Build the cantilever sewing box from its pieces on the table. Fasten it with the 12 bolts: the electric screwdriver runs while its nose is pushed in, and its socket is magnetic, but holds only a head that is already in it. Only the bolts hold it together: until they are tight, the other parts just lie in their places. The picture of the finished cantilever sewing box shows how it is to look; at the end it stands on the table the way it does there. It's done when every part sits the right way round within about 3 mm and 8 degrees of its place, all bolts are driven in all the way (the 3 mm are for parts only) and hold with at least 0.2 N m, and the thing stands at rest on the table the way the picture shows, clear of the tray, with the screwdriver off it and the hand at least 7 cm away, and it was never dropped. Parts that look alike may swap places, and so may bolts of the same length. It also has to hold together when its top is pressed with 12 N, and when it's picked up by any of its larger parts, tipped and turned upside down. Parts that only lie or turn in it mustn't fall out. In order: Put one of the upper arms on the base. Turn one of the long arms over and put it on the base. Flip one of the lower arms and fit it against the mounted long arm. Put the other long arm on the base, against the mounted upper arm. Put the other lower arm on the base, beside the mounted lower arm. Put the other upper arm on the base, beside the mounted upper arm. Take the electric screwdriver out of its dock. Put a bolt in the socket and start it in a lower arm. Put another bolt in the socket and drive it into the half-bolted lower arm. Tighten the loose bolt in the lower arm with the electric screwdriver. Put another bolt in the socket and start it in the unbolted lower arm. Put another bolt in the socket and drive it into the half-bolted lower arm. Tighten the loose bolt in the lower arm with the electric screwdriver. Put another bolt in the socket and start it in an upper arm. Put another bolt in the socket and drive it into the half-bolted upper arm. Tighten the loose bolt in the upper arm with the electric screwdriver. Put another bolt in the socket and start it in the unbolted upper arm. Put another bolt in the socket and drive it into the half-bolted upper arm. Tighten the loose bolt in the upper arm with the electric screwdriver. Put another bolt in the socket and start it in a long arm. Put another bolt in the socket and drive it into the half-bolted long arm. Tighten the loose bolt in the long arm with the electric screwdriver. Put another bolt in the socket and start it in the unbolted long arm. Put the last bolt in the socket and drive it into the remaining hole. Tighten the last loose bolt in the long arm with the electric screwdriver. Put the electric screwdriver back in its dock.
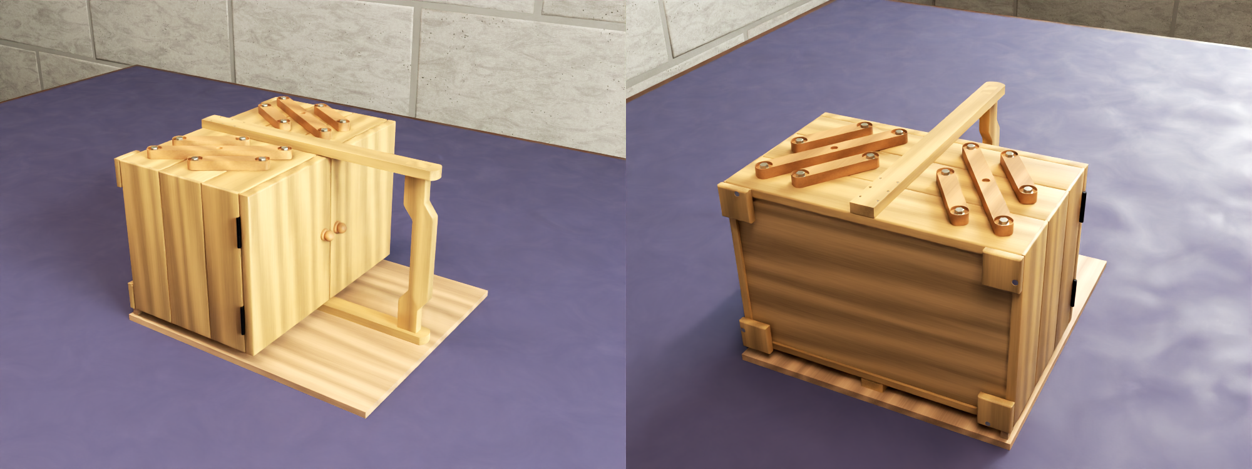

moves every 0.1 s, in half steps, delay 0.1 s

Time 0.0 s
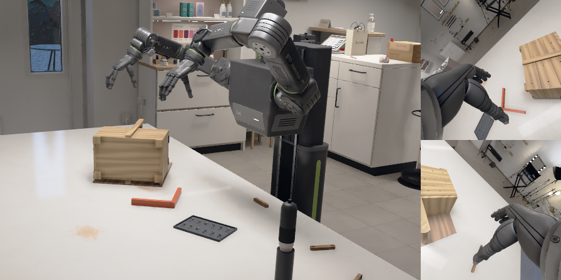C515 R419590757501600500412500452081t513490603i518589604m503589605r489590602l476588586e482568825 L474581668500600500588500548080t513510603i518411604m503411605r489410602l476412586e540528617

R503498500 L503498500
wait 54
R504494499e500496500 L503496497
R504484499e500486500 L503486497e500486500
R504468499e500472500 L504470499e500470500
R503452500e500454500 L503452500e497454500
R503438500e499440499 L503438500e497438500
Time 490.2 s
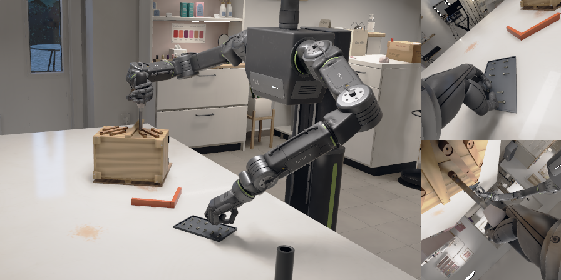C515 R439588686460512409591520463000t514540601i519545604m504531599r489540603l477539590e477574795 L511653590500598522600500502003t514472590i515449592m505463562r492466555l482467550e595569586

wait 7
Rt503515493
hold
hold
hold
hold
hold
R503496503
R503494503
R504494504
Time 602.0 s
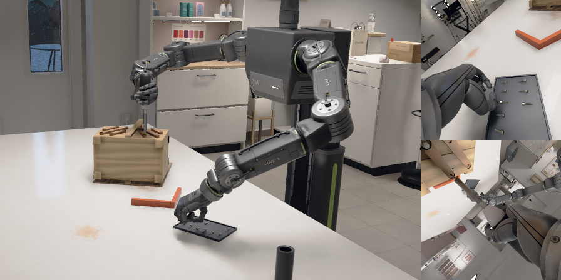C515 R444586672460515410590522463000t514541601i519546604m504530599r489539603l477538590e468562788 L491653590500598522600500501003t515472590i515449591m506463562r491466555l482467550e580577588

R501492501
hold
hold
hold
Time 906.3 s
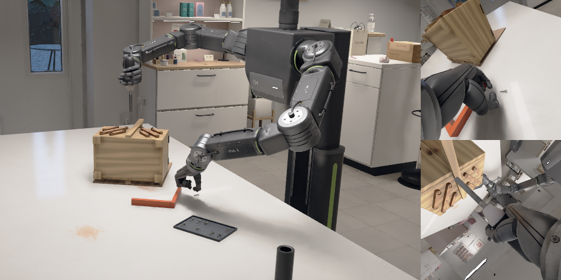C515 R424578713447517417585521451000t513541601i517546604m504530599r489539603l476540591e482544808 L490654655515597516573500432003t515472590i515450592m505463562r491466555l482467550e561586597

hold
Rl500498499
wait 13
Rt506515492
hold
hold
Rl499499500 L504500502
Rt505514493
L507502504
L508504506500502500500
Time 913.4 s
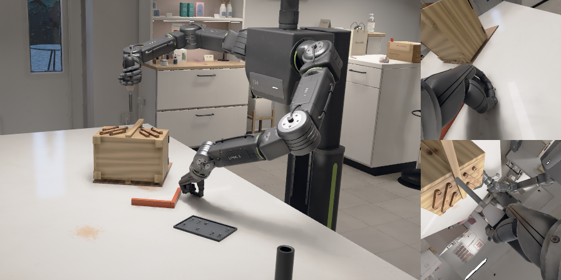C515 R424579713448518417585521451000t513541601i517546604m504530599r489539603l476540591e482544808 L493660658516597515571500429000t515466589i516455591m505462553r492464547l482465543e561589599

L501482499t501495498
L503484500
L503490500
Rl500498500 Lt501496498i501505497
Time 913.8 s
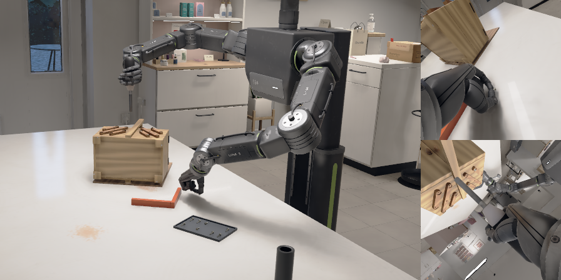C515 R424578713447517417585521451000t513541601i517546604m504530599r489539603l476540591e482544808 L493657658516598515571500429000t515466589i516455591m505462553r492464547l482465543e561588598

hold
hold
hold
hold
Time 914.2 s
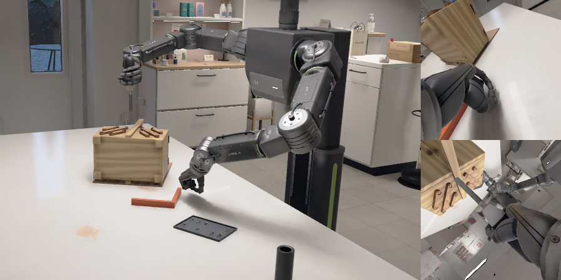C515 R424578713447517417585521451000t513541601i517546604m504530599r489539603l476539591e482544808 L493657658516597515571500429000t515466589i517455591m505462553r492464547l482465543e561588598

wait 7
Rl501498499
hold
hold
hold
Li500505497
hold
Rl500499500
hold
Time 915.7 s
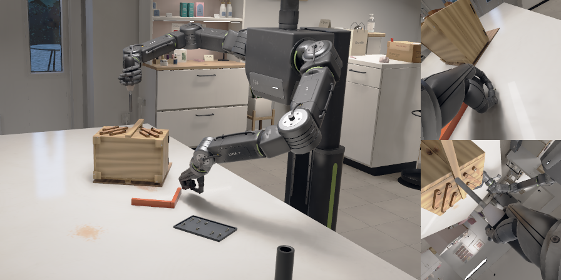C515 R424578713447517417585521451000t513541601i517546604m504530599r489539603l477539591e482544808 L493657658516597515571500429000t515466589i516455591m505462553r492464547l482465543e561588598

hold
hold
hold
hold
hold
hold
hold
hold
hold
hold
hold
hold
hold
hold
hold
hold
hold
hold
hold
hold
Rt504514494
hold
hold
Rt505515493
Rt505516492
hold
hold
hold
Rt505515493
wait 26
Rm500500501
hold
hold
Rm500499499
hold
hold
hold
hold
hold
hold
hold
hold
hold
hold
hold
hold
hold
hold
hold
hold
Rt504515493
hold
hold
hold
hold
hold
hold
hold
hold
hold
hold
hold
hold
hold
hold
hold
hold
hold
hold
hold
hold
hold
hold
hold
hold
Ri500483491
hold
hold
hold
hold
hold
hold
hold
hold
hold
hold
hold
hold
hold
hold
hold
Lt502496499
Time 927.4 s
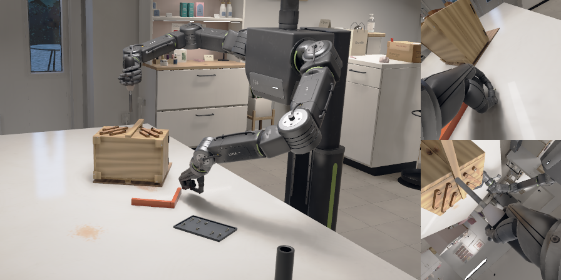C515 R424578713447517417585521451000t513541602i517546604m504530599r489539603l476539591e482544808 L493657658516597515571500429000t515466589i516455591m505462553r492464547l482465543e561588598

hold
hold
Ri500484492 Lt500496498
hold
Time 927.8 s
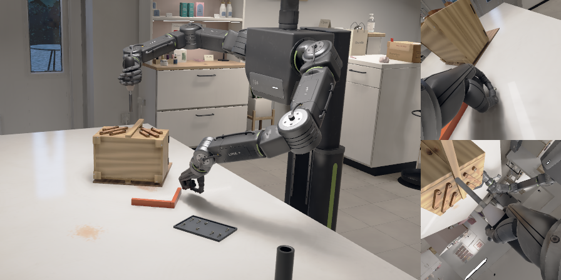C515 R424578713447517417585521451000t513541602i517546604m504530599r489539603l476539591e482544808 L493657658516597515571500429000t516466590i516455591m505462553r492464547l482465543e561588598

Rt505516492
Ri501482491
Rl500498499
hold
Rt505515493i499483492
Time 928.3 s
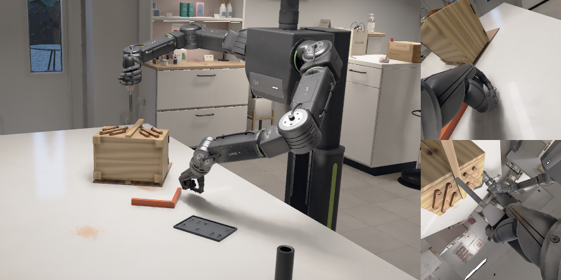C515 R424578713447517417585521451000t513541601i517546604m504530599r489539603l477539591e482544808 L493657658516597515571500429000t516466590i516455591m505462553r492464547l482465543e561588598

hold
Ri498485493
Ri497488494m500499499
Ri496490495l500498499
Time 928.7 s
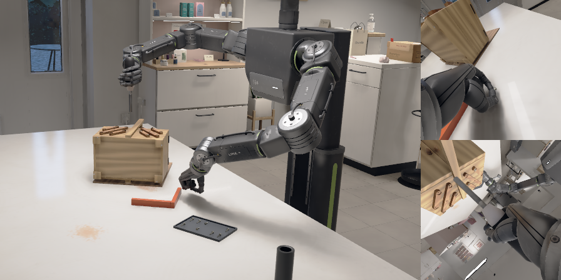C515 R424578713447517417585521451000t515541601i522544603m504530599r489539603l477539591e482544808 L493657658516597515571500429000t516466590i516455591m505462553r492464547l482465543e561588598

Ri495491496
Rt503514493i495489494l500498499
Ri496486493
Ri498484492
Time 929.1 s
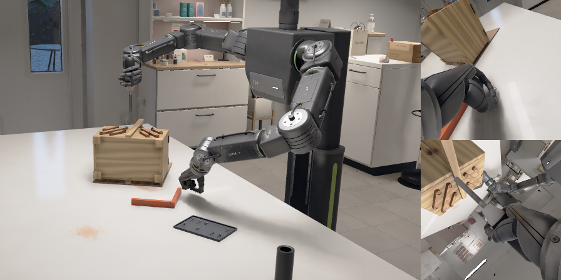C515 R424578713447517417585521451000t514542601i517547604m504530599r489539603l478539590e482544808 L493657658516597515571500429000t516466590i516455591m505462553r492464547l482465543e561588598

Ri500481490l499499500
Ri502480490
hold
Ri499484492m500498499
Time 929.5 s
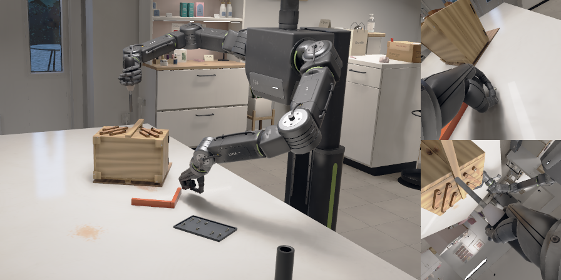C515 R424578713447517417585521451000t514541601i518546604m504530599r489539603l477539590e482544808 L493657658516597515571500429000t516466590i516455591m505462553r492464547l482465543e561588598

hold
Ri499483492
Ri501481490l499499500
Lt499496497
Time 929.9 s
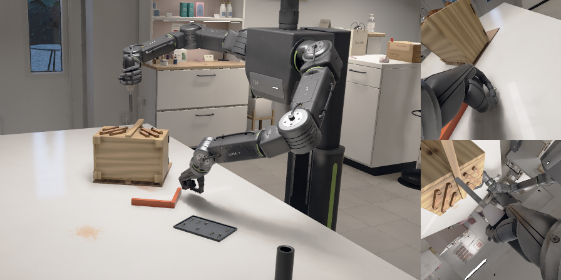C515 R424578713447517417585521451000t514541601i517547604m504530598r489539603l477539590e482544808 L493657658516597515571500429000t516466590i516455591m505462553r492464547l482465543e561588598

Ri499483491
Ri499484492
hold
Rl500498499
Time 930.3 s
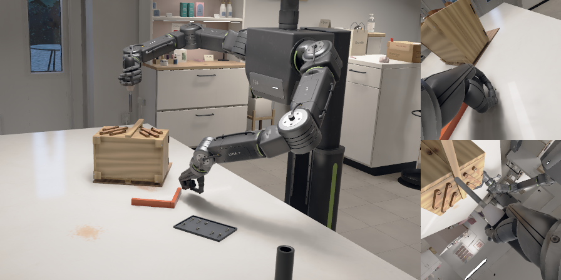C515 R424578713447517417585521451000t514541601i518546604m504530598r489539603l477540591e482544808 L493657658516597515571500429000t515466590i516455591m505462553r492464547l482465543e561588598

hold
hold
hold
hold
Rl499499500
hold
hold
hold
hold
hold
hold
hold
hold
hold
hold
Rl500498499
hold
hold
hold
Rl499499500
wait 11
Ri498483492
hold
hold
Ri497484492l500498500
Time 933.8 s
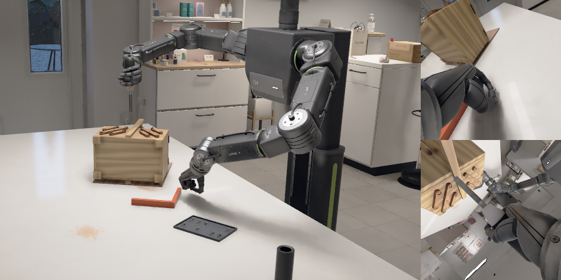C515 R424578713447517417585521451000t514541601i519546604m504530598r489539603l477539590e482544808 L493657658516597515571500429000t515466590i516455591m505462553r492464547l482465543e561588598

hold
hold
Rl501498499
Ri496485492
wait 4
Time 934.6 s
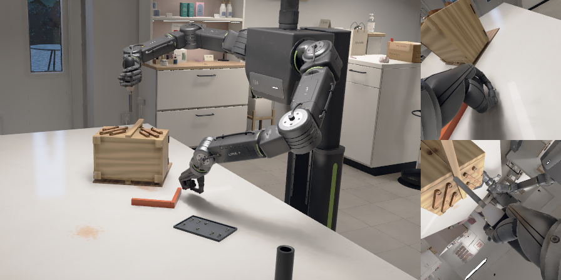C515 R424578713447517417585521451000t515542601i521544603m504529598r489539603l478538590e482544808 L493657658516597515571500429000t515466590i516455591m505462553r492464547l482465543e561588598

hold
Rl501498499
hold
hold
Rm500498498
Ri495485492
hold
Rm500499499
Ri497483491l500499500
Rm500499500
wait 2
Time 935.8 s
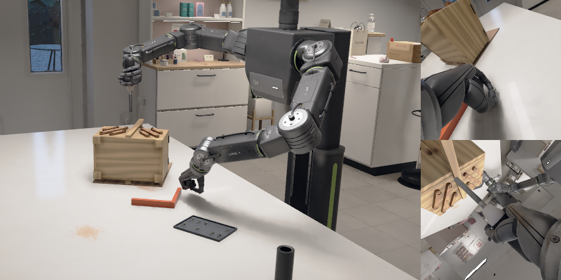C515 R424578713447517417585521451000t514541601i518545604m504529598r489539603l477538590e482544808 L493657658516597515571500429000t515466590i516455591m505462553r492464547l482465543e561588598

hold
Rt505515493
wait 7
Rl500499500 Li501504498
hold
hold
hold
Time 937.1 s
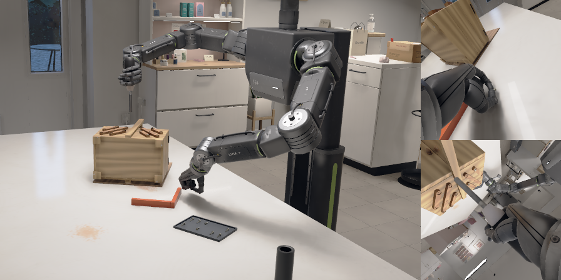C515 R424578713447517417585521451000t514541601i518545604m504529598r489539603l477539591e482544808 L493657658516597515571500429000t515466590i517455591m505462553r492464547l482465543e561588598

Lt500495497
hold
hold
hold
